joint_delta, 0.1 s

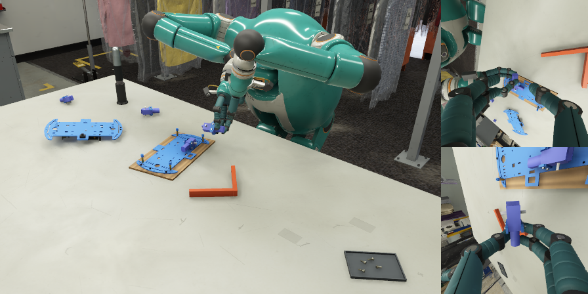R joints 128 36 -90 125 48 -79 -73, 465 93 113, 64 29 -71, -68 -21 -70, 11, tips 0 -13 144, 12 19 146, -12 13 146. L joints 106 72 -54 92 -55 98 80, 484 172 208, -28 -42 -86, 81 37 -45, 48, tips 0 33 146, 12 -32 147, -12 -32 147. Torso joints 355. Base. Camera 1277 856 651, -64 -60 -48, -68 73 0

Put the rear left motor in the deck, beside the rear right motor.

R475541536484573520528489t500524487i500477489m500478490 L500500500500500500500501t500500500i500500500m500500500
